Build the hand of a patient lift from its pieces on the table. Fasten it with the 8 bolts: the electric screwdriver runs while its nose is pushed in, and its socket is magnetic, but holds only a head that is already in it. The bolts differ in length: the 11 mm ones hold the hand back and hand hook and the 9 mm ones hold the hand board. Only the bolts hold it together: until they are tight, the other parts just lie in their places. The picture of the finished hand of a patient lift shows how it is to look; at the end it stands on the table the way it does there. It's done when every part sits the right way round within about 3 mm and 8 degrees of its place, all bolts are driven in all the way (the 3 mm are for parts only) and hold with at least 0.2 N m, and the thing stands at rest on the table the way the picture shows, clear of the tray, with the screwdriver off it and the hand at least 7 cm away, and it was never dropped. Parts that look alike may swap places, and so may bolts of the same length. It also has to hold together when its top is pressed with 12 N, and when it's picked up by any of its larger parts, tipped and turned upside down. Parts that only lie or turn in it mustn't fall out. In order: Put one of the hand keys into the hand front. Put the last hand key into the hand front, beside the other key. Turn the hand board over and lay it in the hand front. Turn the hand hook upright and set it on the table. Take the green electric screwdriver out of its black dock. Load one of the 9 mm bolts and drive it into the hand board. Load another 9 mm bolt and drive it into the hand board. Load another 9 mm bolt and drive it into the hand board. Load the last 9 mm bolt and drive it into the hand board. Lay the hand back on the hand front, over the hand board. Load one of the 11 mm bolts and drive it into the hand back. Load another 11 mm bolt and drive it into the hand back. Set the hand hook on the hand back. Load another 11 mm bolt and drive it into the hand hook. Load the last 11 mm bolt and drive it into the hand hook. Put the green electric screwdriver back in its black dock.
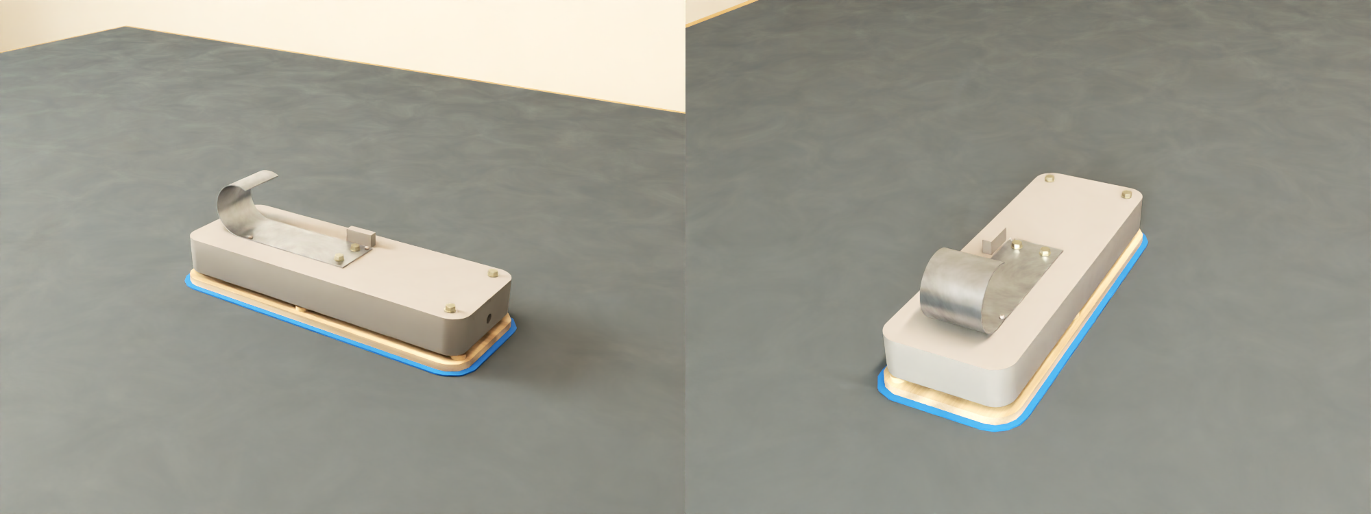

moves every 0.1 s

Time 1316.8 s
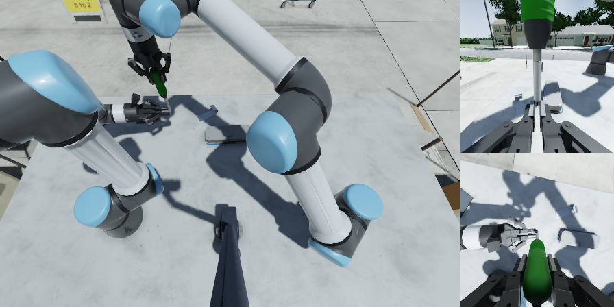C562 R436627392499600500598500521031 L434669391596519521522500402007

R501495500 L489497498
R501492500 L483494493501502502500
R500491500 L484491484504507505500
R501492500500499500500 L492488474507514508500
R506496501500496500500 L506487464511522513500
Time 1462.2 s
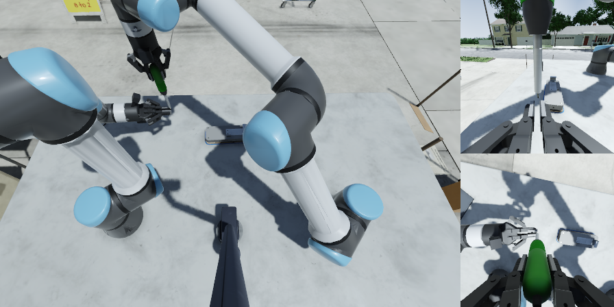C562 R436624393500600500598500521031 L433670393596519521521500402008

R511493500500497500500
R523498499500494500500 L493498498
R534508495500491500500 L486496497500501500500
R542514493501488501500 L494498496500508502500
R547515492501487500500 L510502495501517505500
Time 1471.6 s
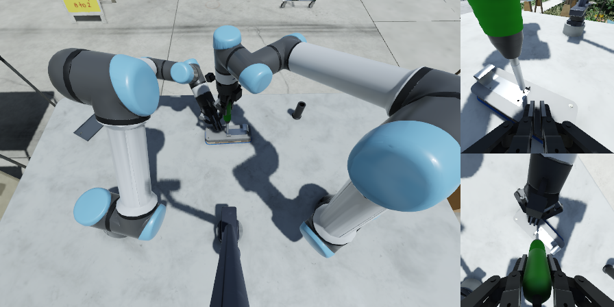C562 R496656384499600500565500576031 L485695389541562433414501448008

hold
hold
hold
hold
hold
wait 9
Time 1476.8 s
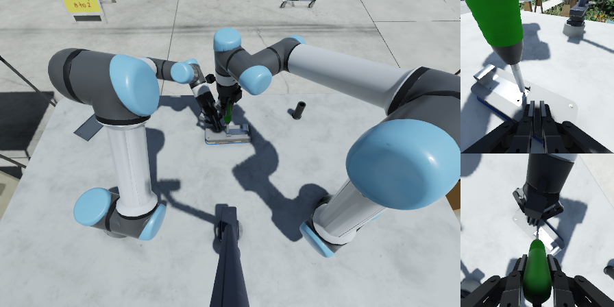C562 R497658384499600500565500576031 L485695389541562433414501448008

R501498500
R500501500
hold
R500501499
R501502499
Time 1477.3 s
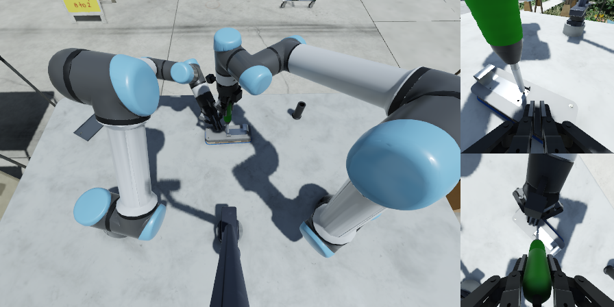C562 R497658384499600500565500576031 L485695389541562433414501448008

R500502500
R500501500
R500501500
R500501500
hold
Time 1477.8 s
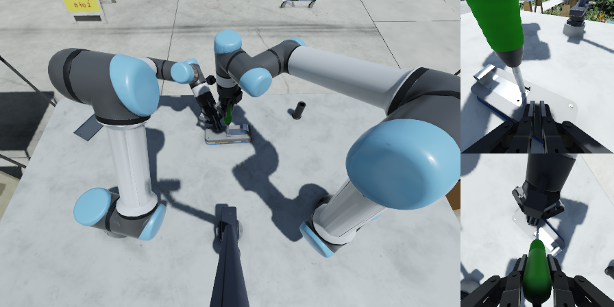C562 R497660384499600500565500576031 L485695389541562433414501448008

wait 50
R500500501
R499500501
hold
R499500500
R499500499
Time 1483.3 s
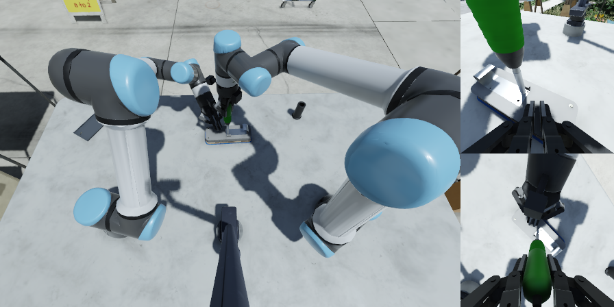C562 R497660384499600500565500576031 L485695389541562433414501448008

R500500499
R501500499
hold
R501500500
hold
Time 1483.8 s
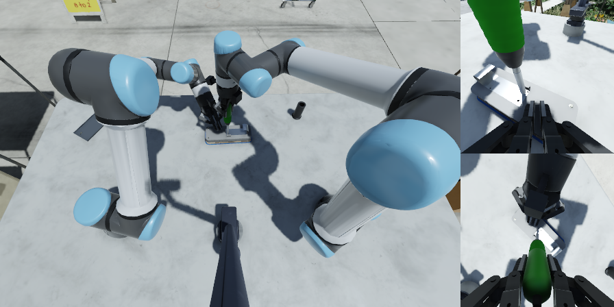C562 R497660384499600501565500576031 L485695389541562433414501448008

R501500501
hold
R500500501
R499500501
R499500500
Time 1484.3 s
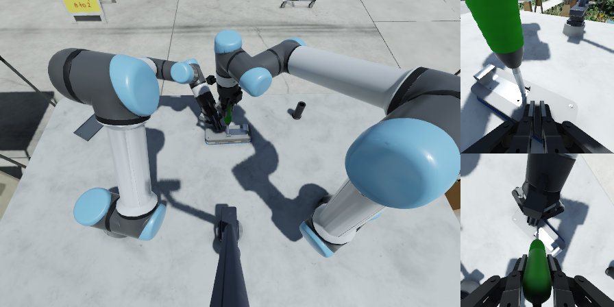C562 R497660384499600500565501576031 L485695389541562433414501448008

hold
hold
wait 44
R500500499
hold
hold
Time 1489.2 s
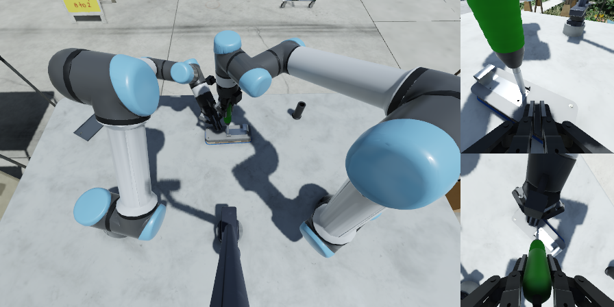C562 R497660384499600500565500576031 L485695389541562433414501448008

R501500500
hold
R501500501
hold
R500500501
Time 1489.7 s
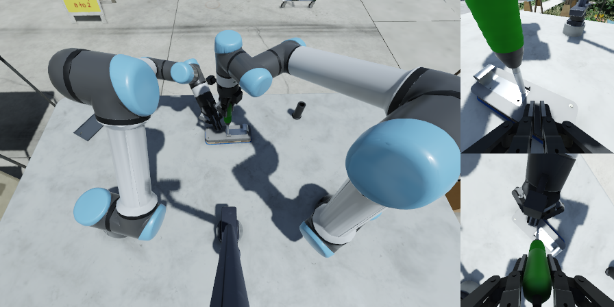C562 R497660384499600500565501576031 L485695389541562433414501448008

hold
R499500500
hold
R499500499
hold
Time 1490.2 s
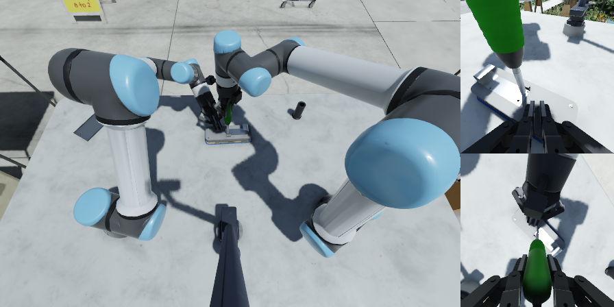C562 R497660384499600500565500576031 L485695389541562433414501448008

R500500500
hold
hold
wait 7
R501500500
R501501500
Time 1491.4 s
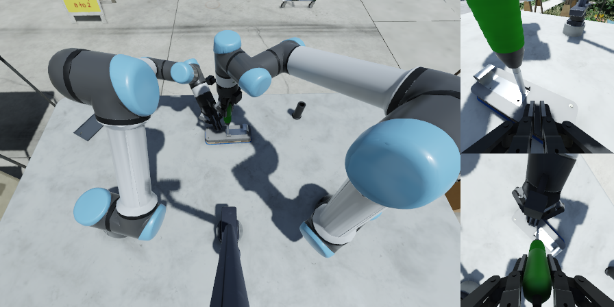C562 R497660384499600500565500576031 L485695389541562433414501448008

R500502500
R500503500
hold
R500503500
hold
